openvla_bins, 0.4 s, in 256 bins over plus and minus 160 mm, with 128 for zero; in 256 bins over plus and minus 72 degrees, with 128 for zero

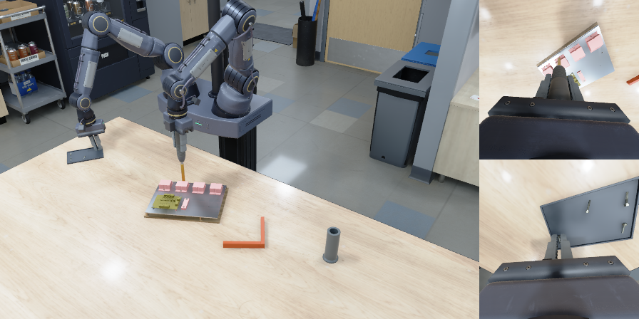R -610 -53 1917, 14 82 56, -98 20 -4, 6. L -210 -48 1570, -1 84 54, 68 40 -61, 31. Base. Camera 1007, -2 -84 -54

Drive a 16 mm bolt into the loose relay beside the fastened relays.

122 128 126 128 128 128 8 128 133 131 128 128 128 0 128 128 128
